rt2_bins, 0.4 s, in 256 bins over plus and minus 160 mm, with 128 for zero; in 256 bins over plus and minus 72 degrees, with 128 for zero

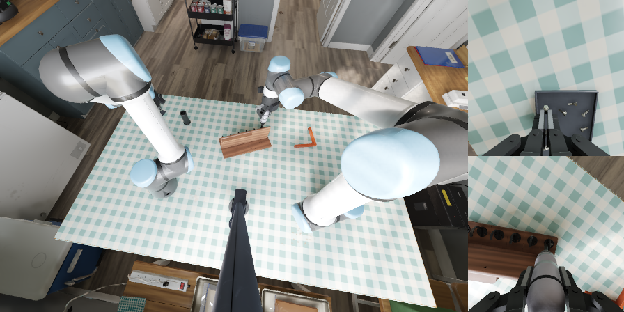R 475 -76 180, 1 1 -100, 56 -83 0, 35. L 544 610 46, 2 4 -100, -95 32 -1, 2. Camera -100 9 842, 42 6 -91, 15 -99 0

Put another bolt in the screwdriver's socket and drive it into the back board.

0 127 128 125 128 128 128 176 120 91 168 117 126 134 255
